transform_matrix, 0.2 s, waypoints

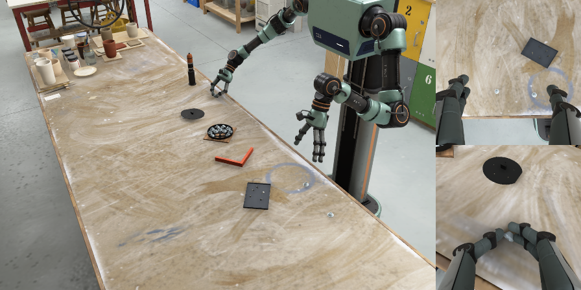R 396 -597 26, 70 19 -69, 45 -87 22, 10, tips 0 -16 145, 12 7 146, -12 15 146. L 503 358 257, 36 10 -93, -14 -98 -16, 126, tips 0 75 145, 12 -74 147, -12 -74 147. Base. Camera 1275 1287 1108, -35 -75 -57, -89 46 -6
right matrix: 0.553 0.448 0.703 0.396 0.459 -0.868 0.192 -0.597 0.695 0.217 -0.685 0.026; gripper: 0.010; thumb: 0.000 -0.016 0.145; index: 0.012 0.007 0.146; middle: -0.012 0.015 0.146
left matrix: 0.923 -0.141 0.358 0.503 -0.190 -0.976 0.103 0.358 0.335 -0.163 -0.928 0.257; gripper: 0.126; thumb: 0.000 0.075 0.145; index: 0.012 -0.074 0.147; middle: -0.012 -0.074 0.147
base: 0.000 0.000 0.000

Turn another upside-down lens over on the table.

right matrix: 0.432 0.409 0.804 0.395 0.428 -0.877 0.217 -0.597 0.794 0.250 -0.554 0.025; gripper: 0.008; thumb: 0.000 -0.015 0.145; index: 0.012 0.008 0.146; middle: -0.012 0.014 0.146
left matrix: 0.923 -0.141 0.359 0.502 -0.190 -0.976 0.104 0.358 0.336 -0.164 -0.928 0.257
